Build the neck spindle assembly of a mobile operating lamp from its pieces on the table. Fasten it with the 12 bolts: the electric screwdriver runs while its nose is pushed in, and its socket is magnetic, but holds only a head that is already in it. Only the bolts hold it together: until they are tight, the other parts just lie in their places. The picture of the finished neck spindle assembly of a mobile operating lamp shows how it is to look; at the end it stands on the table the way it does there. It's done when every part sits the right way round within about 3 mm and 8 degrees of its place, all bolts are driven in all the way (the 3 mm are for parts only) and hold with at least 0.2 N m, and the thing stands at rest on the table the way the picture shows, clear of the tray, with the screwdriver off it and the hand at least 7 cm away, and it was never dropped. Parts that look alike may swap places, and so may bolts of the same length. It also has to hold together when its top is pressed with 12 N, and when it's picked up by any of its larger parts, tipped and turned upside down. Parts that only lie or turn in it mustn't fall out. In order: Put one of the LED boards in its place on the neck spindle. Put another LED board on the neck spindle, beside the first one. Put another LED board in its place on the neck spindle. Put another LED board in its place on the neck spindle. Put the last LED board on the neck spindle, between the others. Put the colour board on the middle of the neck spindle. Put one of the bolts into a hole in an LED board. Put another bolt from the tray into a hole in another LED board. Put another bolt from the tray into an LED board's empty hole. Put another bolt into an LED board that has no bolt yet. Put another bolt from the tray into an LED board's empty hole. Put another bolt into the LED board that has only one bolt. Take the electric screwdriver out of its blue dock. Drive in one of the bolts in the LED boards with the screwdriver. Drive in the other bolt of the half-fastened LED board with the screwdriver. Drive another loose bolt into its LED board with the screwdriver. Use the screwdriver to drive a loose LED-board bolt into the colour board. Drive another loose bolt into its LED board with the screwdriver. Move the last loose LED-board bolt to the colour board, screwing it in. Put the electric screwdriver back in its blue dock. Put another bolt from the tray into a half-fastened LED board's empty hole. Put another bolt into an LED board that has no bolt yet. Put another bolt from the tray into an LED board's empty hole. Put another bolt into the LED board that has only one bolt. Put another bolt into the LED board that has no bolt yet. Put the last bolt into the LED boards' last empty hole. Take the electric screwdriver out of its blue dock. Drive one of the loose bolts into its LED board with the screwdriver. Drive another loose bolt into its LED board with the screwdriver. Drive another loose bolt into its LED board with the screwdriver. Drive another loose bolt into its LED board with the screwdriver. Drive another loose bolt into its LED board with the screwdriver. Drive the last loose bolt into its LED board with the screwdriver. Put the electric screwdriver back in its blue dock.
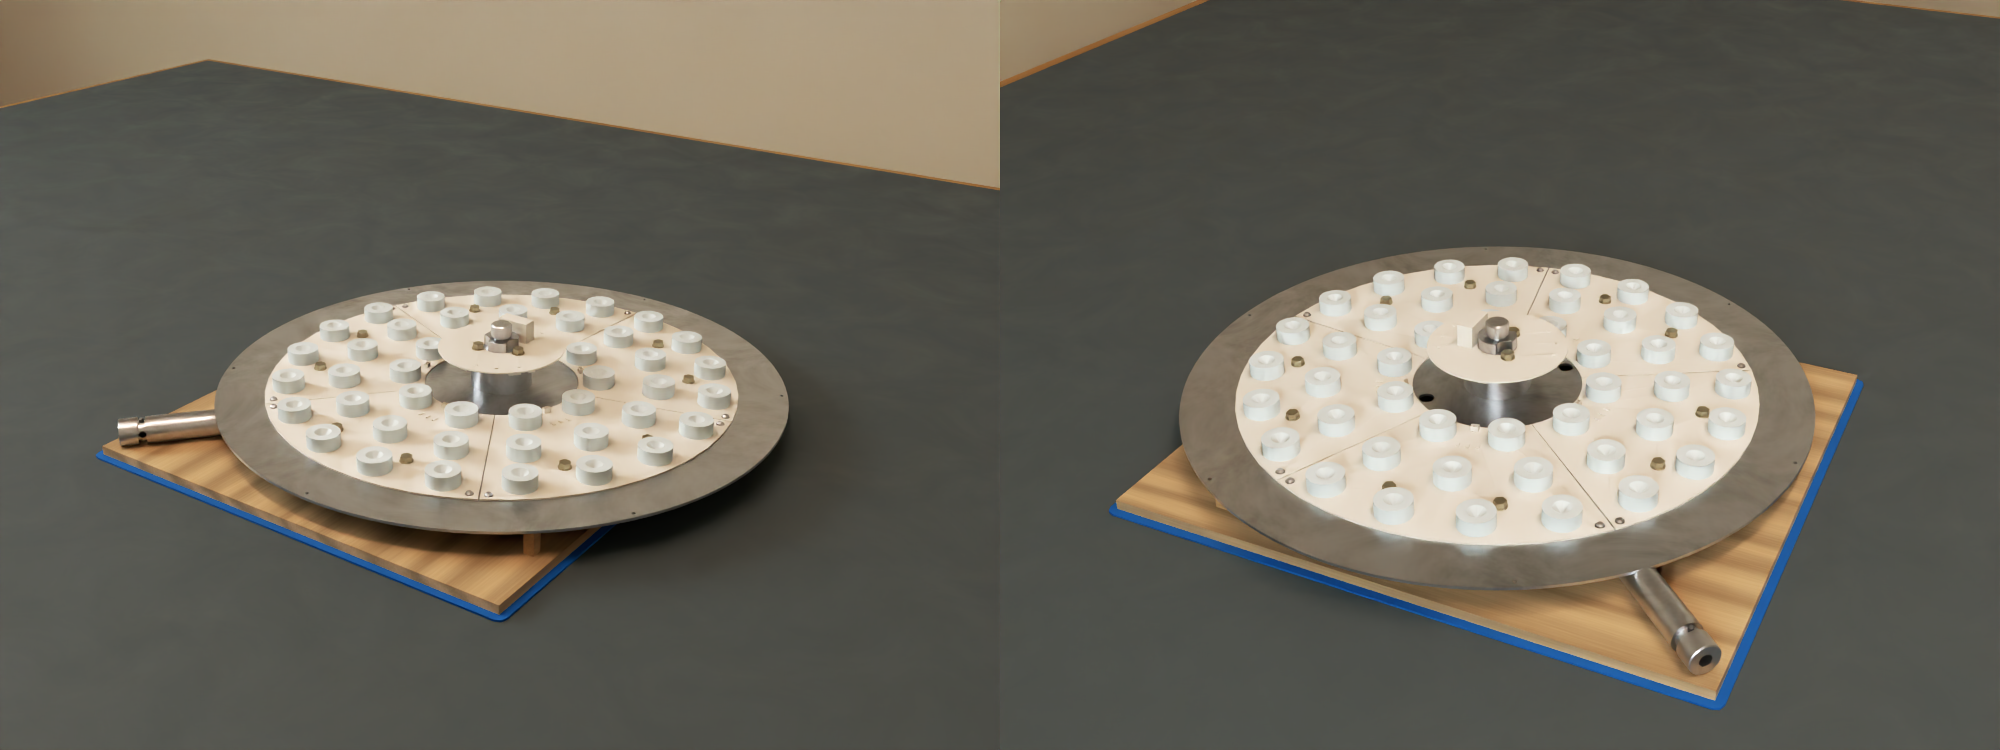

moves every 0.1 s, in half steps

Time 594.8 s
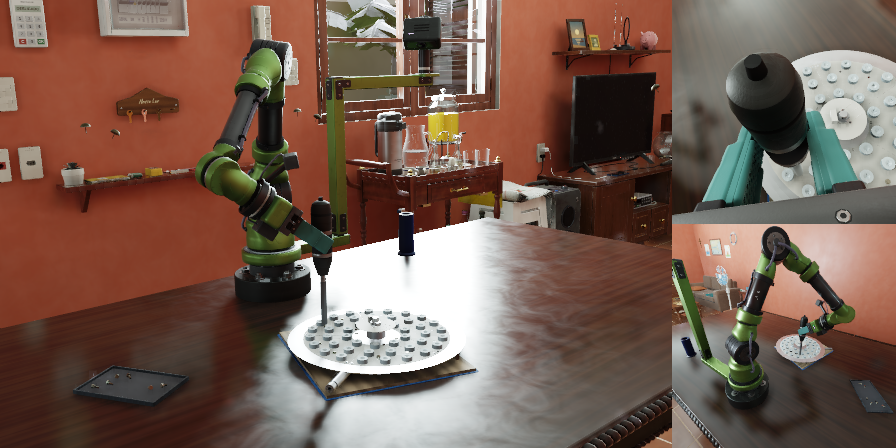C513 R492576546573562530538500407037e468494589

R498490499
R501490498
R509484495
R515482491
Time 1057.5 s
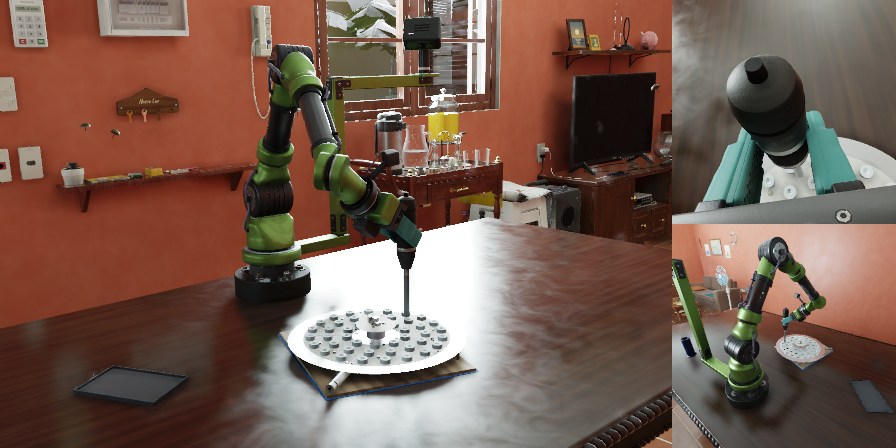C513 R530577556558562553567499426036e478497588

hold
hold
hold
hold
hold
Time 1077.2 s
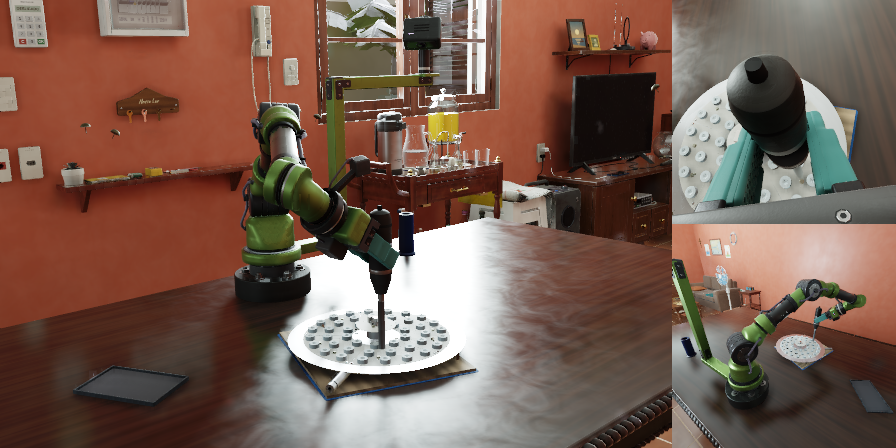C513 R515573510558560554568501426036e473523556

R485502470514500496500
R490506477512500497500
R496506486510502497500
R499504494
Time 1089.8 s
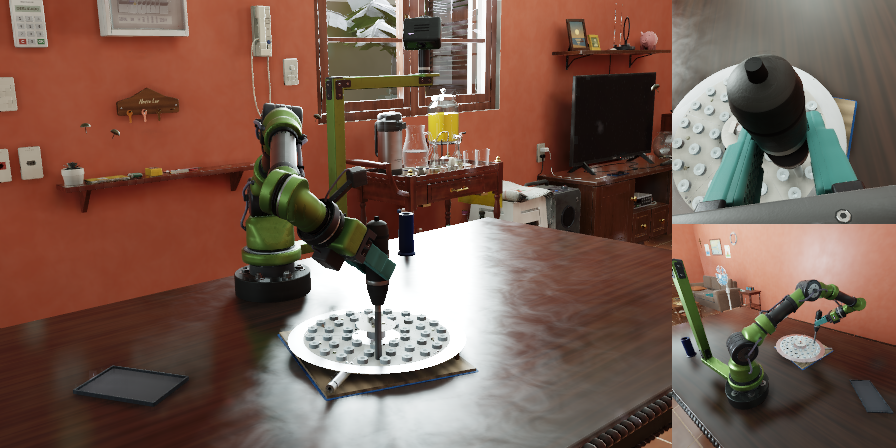C513 R514578510558562552567499426036e474524556

hold
hold
R500500500
R500498500
R500496500
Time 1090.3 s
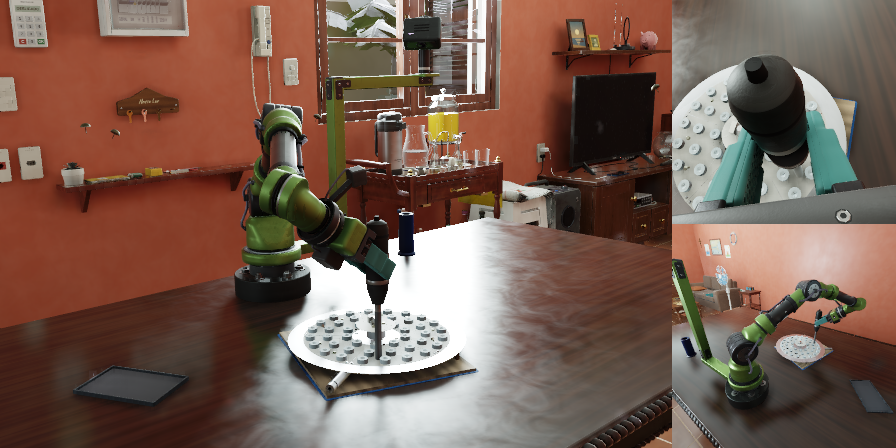C513 R514577510559562552567499426036e474524556

R500494500
R502490501
R502488501
R509484507
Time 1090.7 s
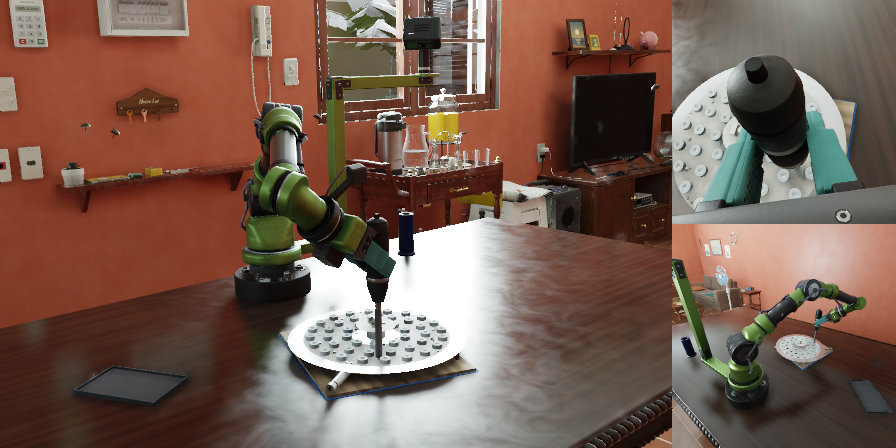C513 R514576511559562552567499426036e474523556

R520484510
R541486522
R559494531
R573496537500498500500
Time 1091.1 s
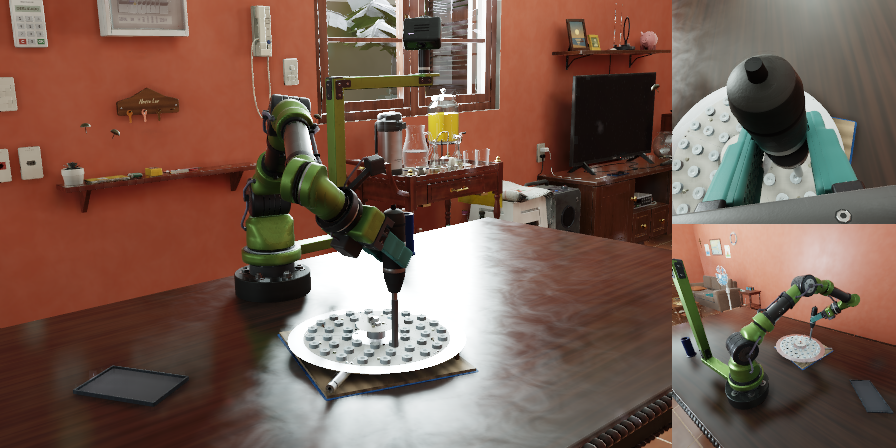C513 R523574515559562552567499426036e479520560

R577496538
R571498536
R558500530
R543498523
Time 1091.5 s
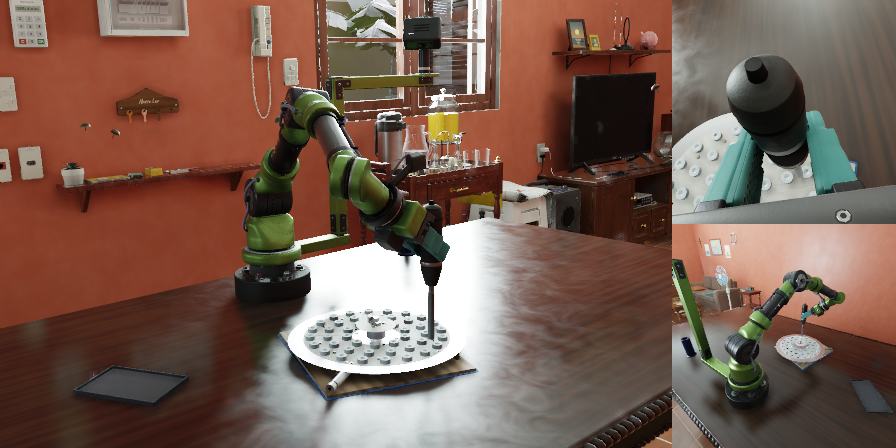C513 R538574523558562553568500426036e486517565

R529498518
R515500510
hold
hold
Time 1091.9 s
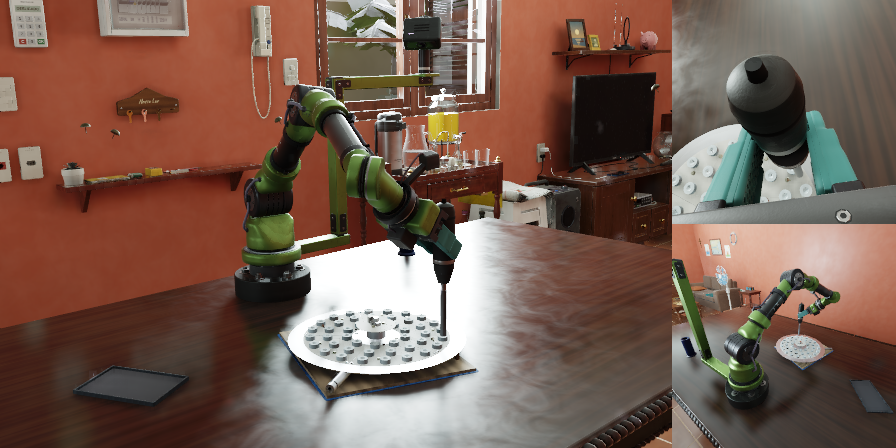C513 R542574525558562553567499426036e488516566

hold
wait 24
R499492502
R496482505498500496500
R490480510492498491500
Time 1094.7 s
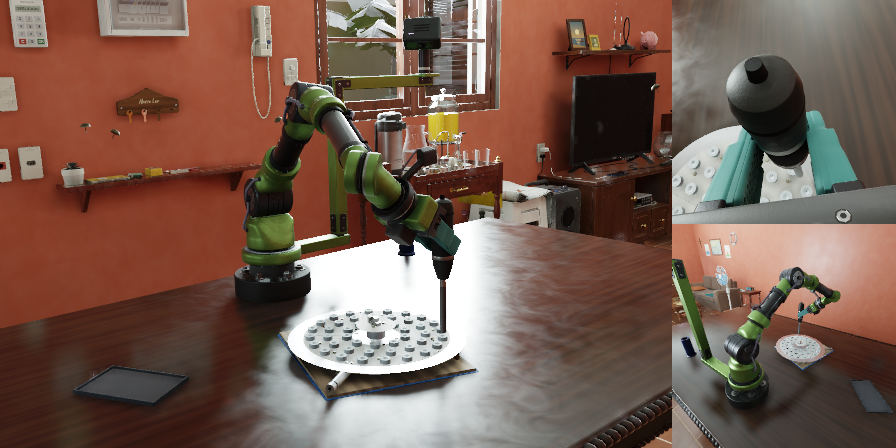C513 R542572526559562552568497426036e487515567

R478490518487496484500
R468498528483496479500
R461504533480496477500
R457510535477494477500
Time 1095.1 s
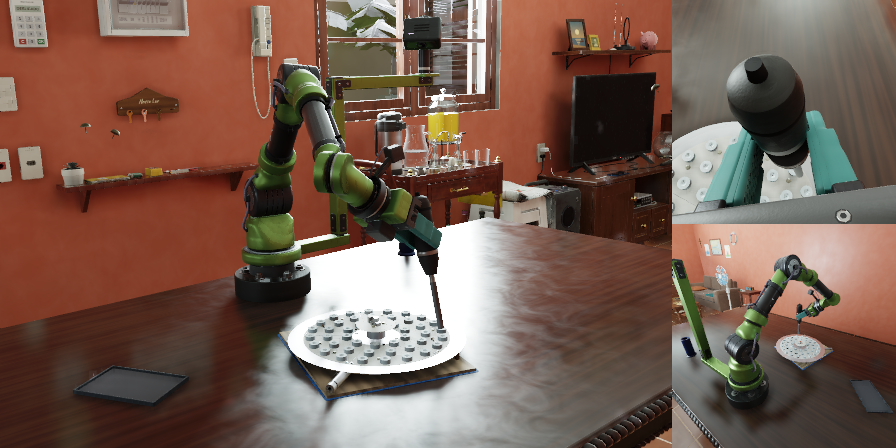C513 R534572532567559545568476430036e481506574

R458514538477494477500
R459516536477494477500
R458516533476494476500
R462518529478496480500
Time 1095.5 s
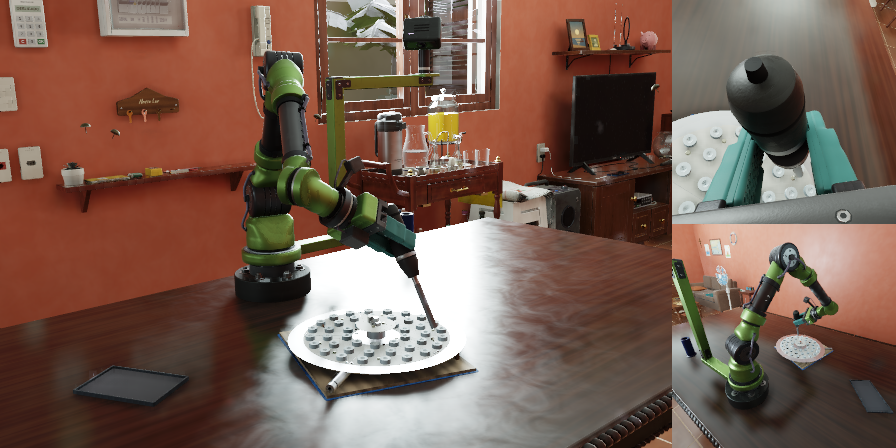C513 R525576540576554537564452440036e474500580

R467522525481496482500
R474522520486496486500
R482520514489498491500
R491512508494498495500
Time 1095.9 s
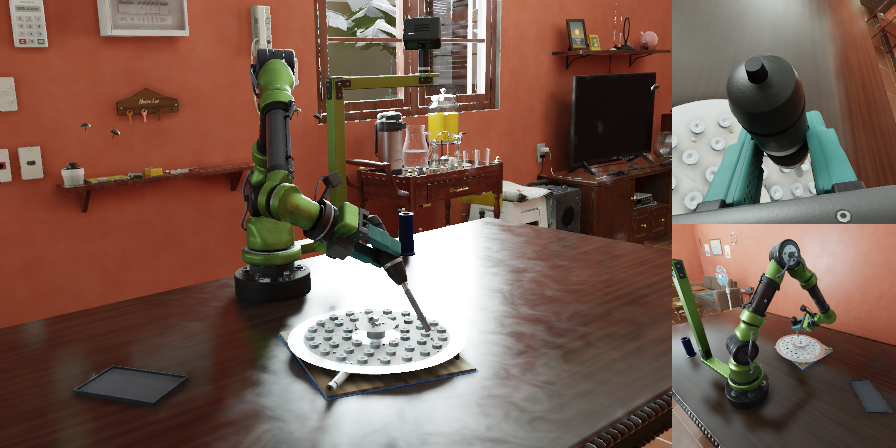C513 R520581544580551533560440447036e471499581

R495504503
hold
R500500500
hold
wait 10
